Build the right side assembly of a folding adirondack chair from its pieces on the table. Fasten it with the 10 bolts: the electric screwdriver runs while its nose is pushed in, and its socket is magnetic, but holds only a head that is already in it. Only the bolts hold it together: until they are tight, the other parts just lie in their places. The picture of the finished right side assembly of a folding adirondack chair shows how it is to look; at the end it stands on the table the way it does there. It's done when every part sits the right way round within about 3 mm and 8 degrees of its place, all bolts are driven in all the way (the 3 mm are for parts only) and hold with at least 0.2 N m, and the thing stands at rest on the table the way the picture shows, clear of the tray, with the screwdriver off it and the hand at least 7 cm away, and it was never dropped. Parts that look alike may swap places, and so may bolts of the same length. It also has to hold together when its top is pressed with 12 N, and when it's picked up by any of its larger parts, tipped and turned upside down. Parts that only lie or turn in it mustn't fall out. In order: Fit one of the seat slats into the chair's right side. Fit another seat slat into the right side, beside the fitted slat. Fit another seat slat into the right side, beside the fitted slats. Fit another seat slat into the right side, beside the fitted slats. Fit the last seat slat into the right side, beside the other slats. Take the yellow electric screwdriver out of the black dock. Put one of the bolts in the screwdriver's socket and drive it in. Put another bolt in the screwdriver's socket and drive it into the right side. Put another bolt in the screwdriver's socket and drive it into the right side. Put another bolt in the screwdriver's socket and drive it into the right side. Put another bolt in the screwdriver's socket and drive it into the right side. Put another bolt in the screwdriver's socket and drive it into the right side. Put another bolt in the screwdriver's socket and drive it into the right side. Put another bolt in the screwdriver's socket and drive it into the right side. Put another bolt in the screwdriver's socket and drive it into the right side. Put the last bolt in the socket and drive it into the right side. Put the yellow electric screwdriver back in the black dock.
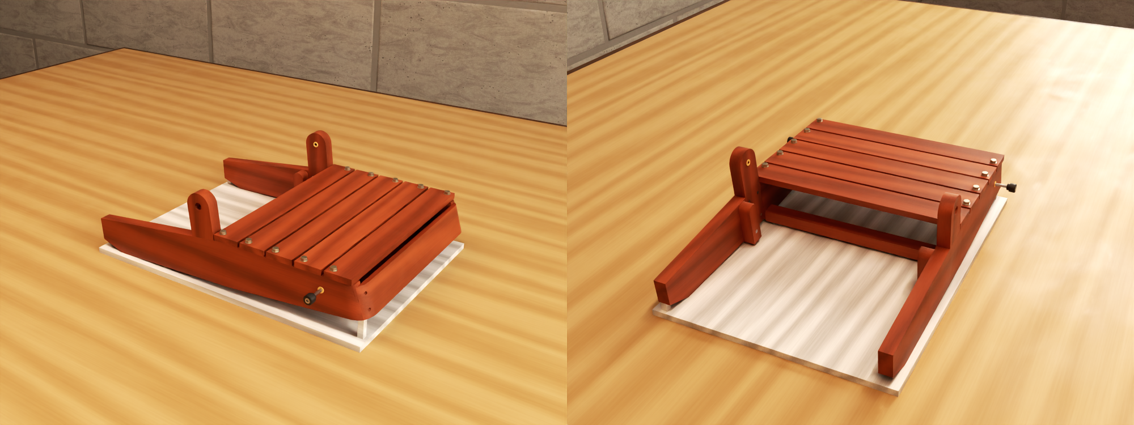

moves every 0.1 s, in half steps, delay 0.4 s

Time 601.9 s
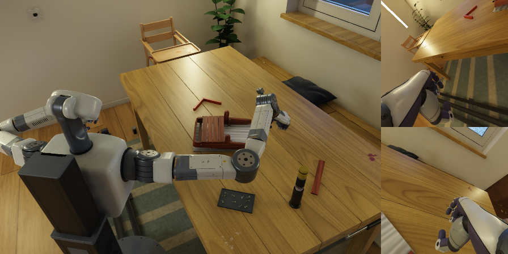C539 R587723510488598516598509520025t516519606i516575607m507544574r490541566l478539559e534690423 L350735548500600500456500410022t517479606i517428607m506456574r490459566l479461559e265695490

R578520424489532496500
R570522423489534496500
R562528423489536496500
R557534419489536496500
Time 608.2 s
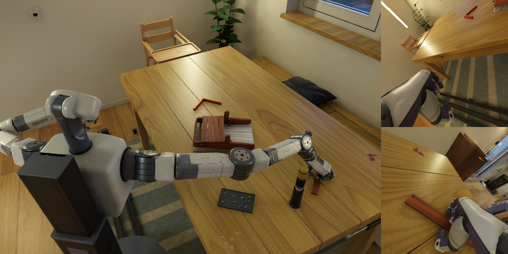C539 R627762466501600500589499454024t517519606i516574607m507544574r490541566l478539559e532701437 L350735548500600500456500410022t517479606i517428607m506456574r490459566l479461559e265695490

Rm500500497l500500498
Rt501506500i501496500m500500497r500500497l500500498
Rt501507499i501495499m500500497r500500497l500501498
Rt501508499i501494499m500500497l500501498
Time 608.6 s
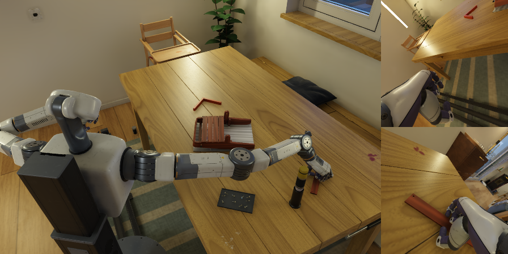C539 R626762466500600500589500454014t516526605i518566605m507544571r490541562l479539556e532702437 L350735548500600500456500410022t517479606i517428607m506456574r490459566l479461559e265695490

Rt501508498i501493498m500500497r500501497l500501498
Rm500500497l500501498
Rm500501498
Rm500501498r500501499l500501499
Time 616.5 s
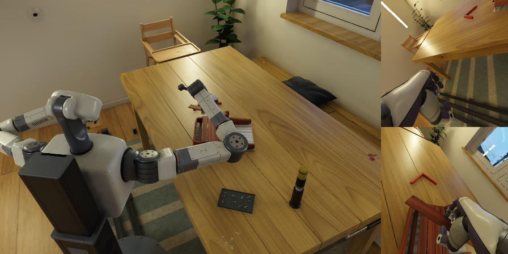C539 R503718548500600500551500586012t517528607i517565607m507545562r490543556l478542551e528698456 L350735549500600500456500410022t517479606i517428607m506456574r490459566l479461559e265695490

R500500500500500502500
hold
hold
Rt500509496
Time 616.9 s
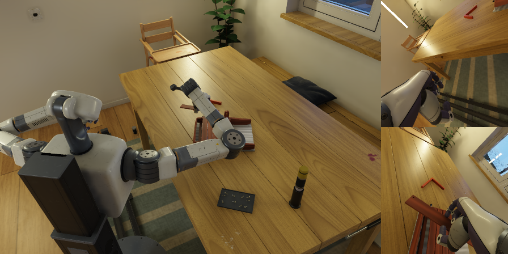C539 R496718550501600500543500590012t517528607i517565607m507545562r490543556l478542551e526698461 L350735548500600500456500410022t517479606i517428607m506456574r490459566l479461559e265695490

hold
R500496500 L500496500
R500486500e500484500 L500486500e500486500
R500472500e500468500 L500472500e500472500
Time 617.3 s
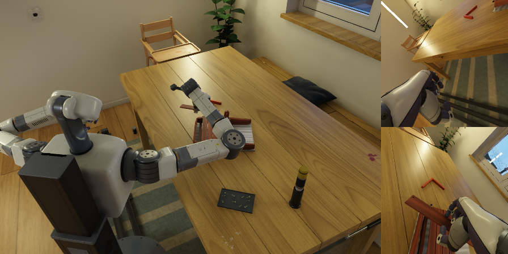C539 R496718550500600500543500590012t517528607i517565607m507545562r490543556l478542551e526698460 L350735548500600500456500410022t517479606i517428607m506456574r490459566l479461559e265695490

R500458500e502454498 L500458500e500456500
R500448498e500446500 L500448500e500446500
R500438500e500438500 L500438500e500436500
R500432500e500430500 L500432500e500430500
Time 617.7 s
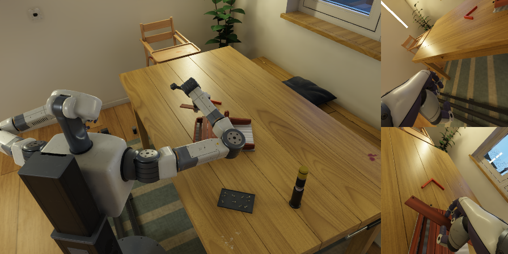C539 R496716550500600500543500590012t517528607i517565607m507545562r490543556l478542551e526697461 L350733549500600500456500410022t517479606i517428607m506456574r490459566l479461559e265695490

R500426500e500426498 L500428500e500426500
R500424500e498424498 L500424500e502424498
R500428500e498428498 L500428500e502428498
R500432500e498432498 L500432500e502432498
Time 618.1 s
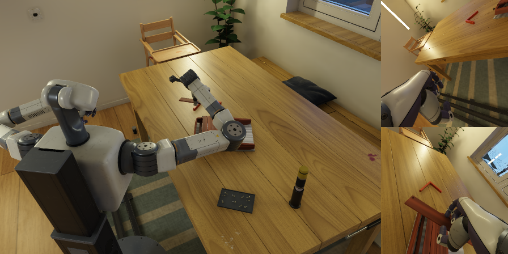C539 R496705550500600500543500590012t517528607i517565607m507545562r490543556l478542551e526687460 L350722549500600500456500410022t517479606i517428607m506456574r490459566l479461559e265684490

R500440500e497440496 L500440500e502440498
R500450500e497450496 L500450500e502448498
R500464500e497462496 L500464500e502462498
R500478500 L500478500
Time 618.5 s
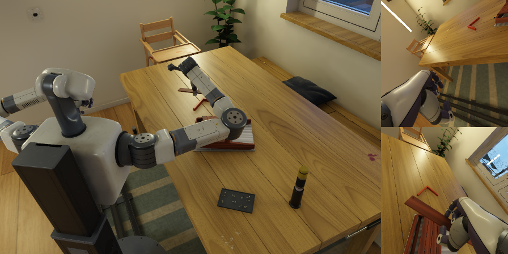C539 R496690550500600500543500590012t517528607i517565607m507545562r490543556l478542551e526672461 L350707548500600500456500410022t517479606i517428607m506456574r490459566l479461559e265670491

hold
hold
hold
hold
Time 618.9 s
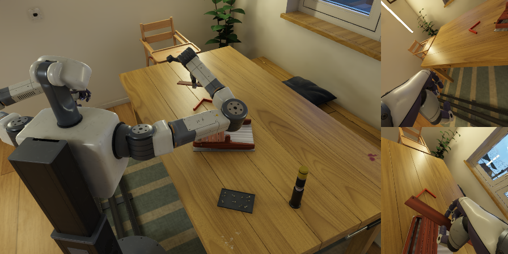C539 R496681550500600500543500590012t517528607i517565607m507545562r490543556l478542551e527662461 L350698548500600500457500410022t517479606i517428607m506456574r490459566l479461559e265659490

R500498500
hold
hold
B501501499
B503503493
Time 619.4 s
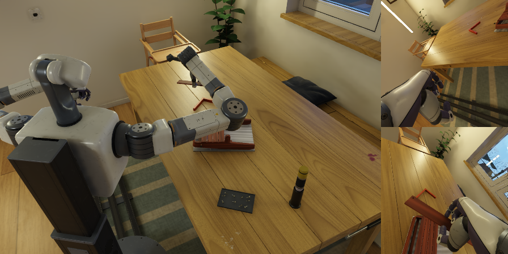C539 R496680550500600500543500590012t517528607i517565607m507545562r490543556l478542551e526661461 L350697548500600500456500410022t517479606i517428607m506456574r490459566l479461559e265658491

Rt500508496 B508506483
B514509472
B520513462
B524518452
B527523444
B531527437
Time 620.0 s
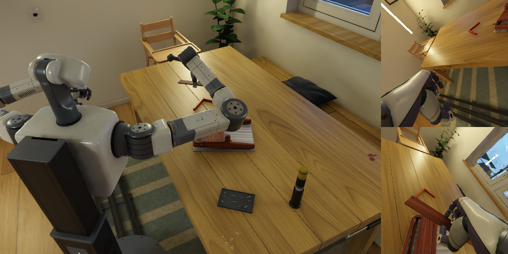C539 R497680549500600500545500589012t517528607i517565607m507545562r490543556l478542551e526661459 L352697550500600500455500411022t517479606i517428607m506456574r490459566l479461559e265658495

B534531430
B535536425
B534540421
B533543419
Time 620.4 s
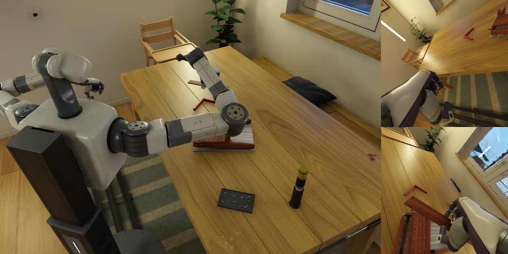C539 R509680544500600500557500582012t516528607i517565607m507545562r490543556l478542551e526661452 L365697565500600500443500418022t517479606i517428607m506456574r490459566l479461559e272658521

B532546416
B529548417
B525548418
B522548420
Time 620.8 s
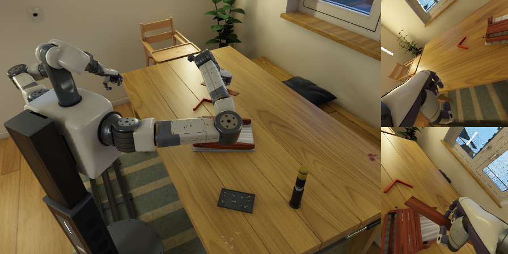C539 R522681535500600500573500569012t516528607i517565607m507545562r490543556l478542551e518661440 L386697585499600500427499432022t517479606i517428607m506456574r490459566l479461559e285658562

B518547425
B513544430
B510539437
Rt500508497 B507534444
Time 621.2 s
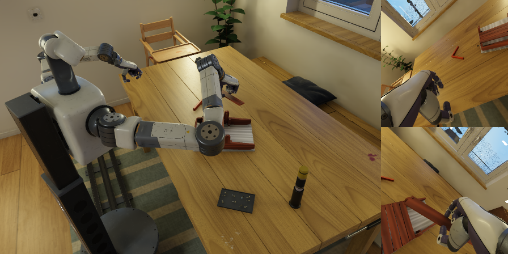C539 R528680518500600500587500549012t516528607i517565607m507545562r490543556l478542551e502661428 L408697601499600500413500451022t517479606i517428607m506456574r490459566l479461559e305658602

B504530452
B503524461
Ri502491495 B502518471
B500511481
